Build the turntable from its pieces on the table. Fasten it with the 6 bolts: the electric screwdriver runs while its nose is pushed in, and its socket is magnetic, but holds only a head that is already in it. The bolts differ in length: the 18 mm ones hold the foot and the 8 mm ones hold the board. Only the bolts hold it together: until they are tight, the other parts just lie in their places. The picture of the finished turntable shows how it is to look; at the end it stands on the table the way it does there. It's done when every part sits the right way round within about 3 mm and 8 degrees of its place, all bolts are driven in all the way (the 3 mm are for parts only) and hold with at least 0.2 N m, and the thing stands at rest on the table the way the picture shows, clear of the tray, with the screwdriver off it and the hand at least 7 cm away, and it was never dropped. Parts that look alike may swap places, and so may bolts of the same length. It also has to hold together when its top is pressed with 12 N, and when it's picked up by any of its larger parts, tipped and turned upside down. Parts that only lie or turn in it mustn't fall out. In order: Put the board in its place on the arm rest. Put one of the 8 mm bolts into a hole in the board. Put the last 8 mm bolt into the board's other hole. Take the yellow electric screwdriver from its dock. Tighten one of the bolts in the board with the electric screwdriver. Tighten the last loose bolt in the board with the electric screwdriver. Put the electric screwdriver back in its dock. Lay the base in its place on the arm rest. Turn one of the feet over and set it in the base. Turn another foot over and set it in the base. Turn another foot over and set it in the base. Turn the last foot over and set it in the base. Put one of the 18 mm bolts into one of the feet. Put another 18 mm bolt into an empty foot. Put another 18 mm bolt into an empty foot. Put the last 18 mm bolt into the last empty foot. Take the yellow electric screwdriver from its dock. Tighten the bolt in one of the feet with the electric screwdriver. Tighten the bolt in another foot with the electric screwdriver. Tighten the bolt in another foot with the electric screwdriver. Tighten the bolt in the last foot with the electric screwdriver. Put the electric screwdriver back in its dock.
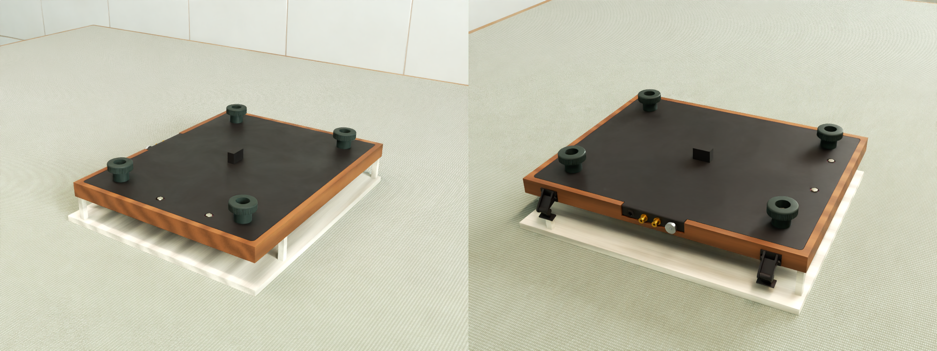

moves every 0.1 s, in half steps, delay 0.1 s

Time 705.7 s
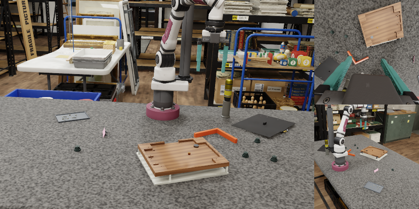C519 R552572549499600500400499506080

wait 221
R489506500499504502500
R475516499498508506500
R456526498495516509500
R436536495493524512500
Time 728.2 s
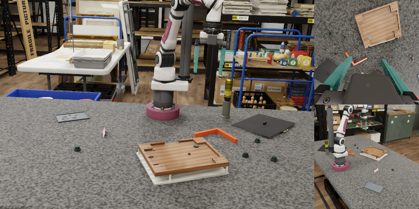C519 R548574549497600499401497510080

R424542492490528515500
R421546494490528515500
R422548496488526515500
R425548499488526515500
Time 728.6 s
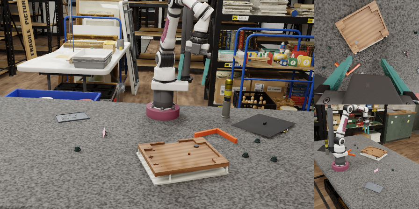C519 R531584548486599493405489530080

R436542499489524513500
R448534497491518512500
R446536496489518511500
R437546497488522510500
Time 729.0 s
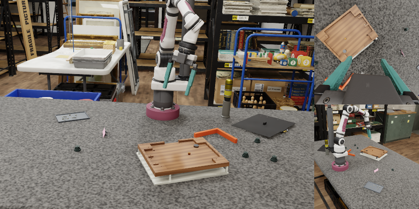C519 R517592547477597488413485546080

R430552497487524512500
R426554498485524511500
R424554497483524511500
R426556498482524513500
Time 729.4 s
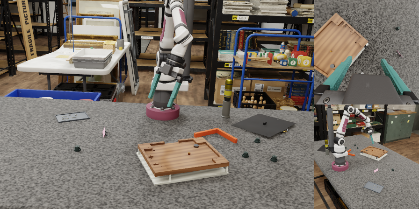C519 R502604547468593483423485562080

R429556496482524513500
R433554496483522511500
R437552497484520509500
R441550497484518509500
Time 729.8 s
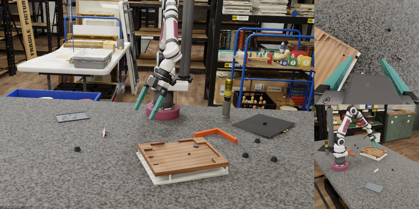C519 R487616546458588479436488576080

R446546496484516509500
R449544498486516508500
R450544496487514506500
R451542499485514507500
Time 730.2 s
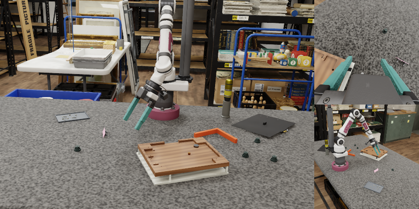C519 R475626546451584475447494584080

R458536499487512506500
R467530498490510505500
R479518499492506503500
R490506498
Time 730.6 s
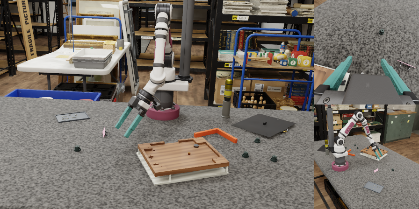C519 R467633546447580473454500589080

hold
R500500500
hold
hold
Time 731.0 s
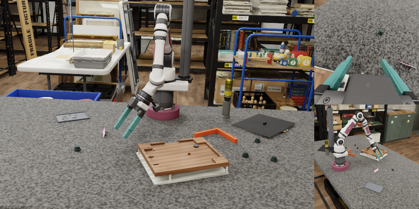C519 R466634546447580472454500589080

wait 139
R497500503501500496500
R491500512503502486500
R489500517504504478500
R489498517505502476500
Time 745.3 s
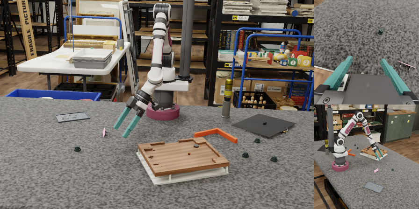C519 R465634547450582473455501589080

R487498517505502476500
R488498515505502481500
R491500514505502482500
R492500514504502484500
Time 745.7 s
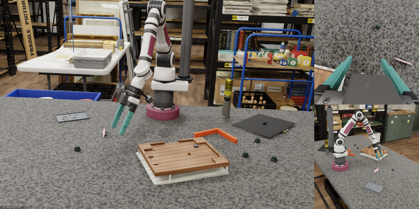C519 R462634551464590477457506590080

R491500512504502484500
R491500512504502484500
R491500512504502484500
R491500514505502482500
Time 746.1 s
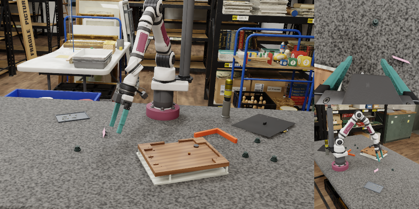C519 R460634553474595480459508591080

R490500515505502481500
R491502518506504479500
R490504520507504477500
R488504521508502473500
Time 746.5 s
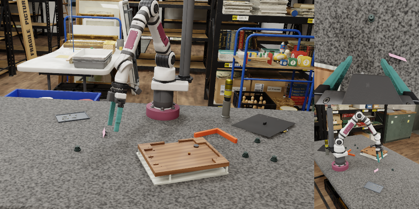C519 R458634557488598484463510592080

R485504522509502469500
R484502524510504468500
R483502528511506466500
R482502530511504466500
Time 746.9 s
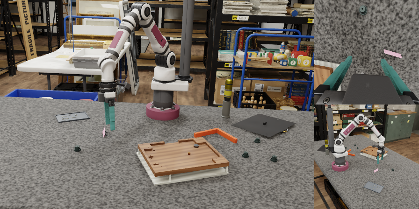C519 R455636562509599491468511594080

R482504530513504466500
R482506530513504464500
R482506530513504464500
R480504529513504466500
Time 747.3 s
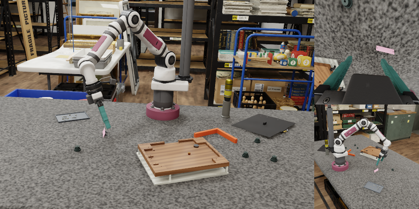C519 R451637569535594500474510596080

R481506527515506467500
R481508527515504465500
R483508528515502467500
R484506526513502471500
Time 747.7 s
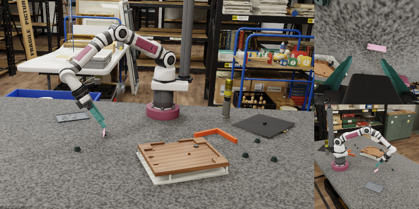C519 R447639576558581508479505598080

R484508524513502473500
R485516522512502475500
R490526515510502480500
R496534509506502489500
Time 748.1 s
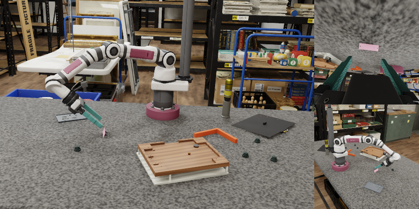C519 R444641581574566514481500598080

R500532506
R499516502501500498500
R500504500
hold
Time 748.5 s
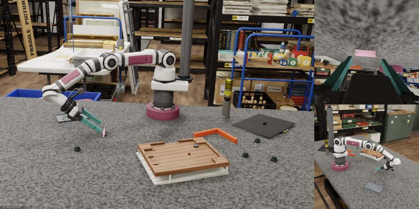C519 R444646583578561515482499598080

hold
hold
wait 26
R503508497
R508516495
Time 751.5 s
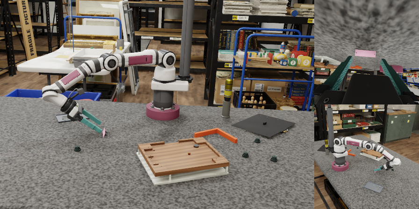C519 R444646583578561515482498598080

R510518495
R509516499
R507514498
R506510500499502502500
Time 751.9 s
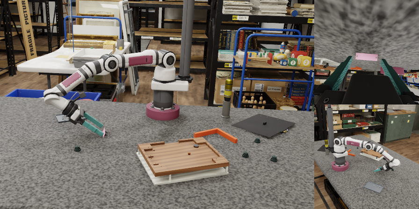C519 R446650582578561515482499598080

R506508502
R504508501
hold
hold
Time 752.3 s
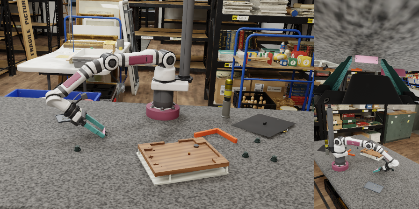C519 R447652582577562514483499599080

R500500500500500500492
hold
hold
hold
